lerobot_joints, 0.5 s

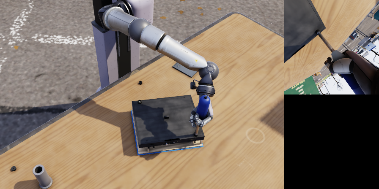R joints 116 14 37 52 -102 -67 -6, 683 -288 939, -4 -94 -33, 90 11 -43, 0, tips 31 50 88, 17 31 67, 4 30 67, -8 26 62. Torso joints 625. Base. Camera 994 -803 1788, -48 43 -77, 66 75 1
{"j1.pos": 116.3, "j2.pos": 14.1, "j3.pos": 37.2, "j4.pos": 51.7, "j5.pos": -102.0, "j6.pos": -67.4, "j7.pos": -6.4, "grip.pos": 0, "thumb_x.pos": 31.3, "thumb_y.pos": 50.3, "thumb_z.pos": 88.1, "index_x.pos": 16.5, "index_y.pos": 30.9, "index_z.pos": 67.4, "middle_x.pos": 4.5, "middle_y.pos": 30.2, "middle_z.pos": 66.6, "ring_x.pos": -7.6, "ring_y.pos": 26.0, "ring_z.pos": 62.4, "t1.pos": 625.0, "forward.pos": 0.0, "left.pos": 0.0, "turn_left.pos": 0.0}

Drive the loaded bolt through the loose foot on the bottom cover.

{"j1.pos": 116.0, "j2.pos": 13.9, "j3.pos": 36.9, "j4.pos": 51.6, "j5.pos": -102.2, "j6.pos": -67.4, "j7.pos": -6.3, "grip.pos": 0, "thumb_x.pos": 29.1, "thumb_y.pos": 61.1, "thumb_z.pos": 81.4, "index_x.pos": 16.5, "index_y.pos": 36.9, "index_z.pos": 42.4, "middle_x.pos": 4.6, "middle_y.pos": 35.5, "middle_z.pos": 41.5, "ring_x.pos": -7.0, "ring_y.pos": 34.0, "ring_z.pos": 37.4, "t1.pos": 624.8, "forward.pos": -0.2, "left.pos": 0.2, "turn_left.pos": 0.0}
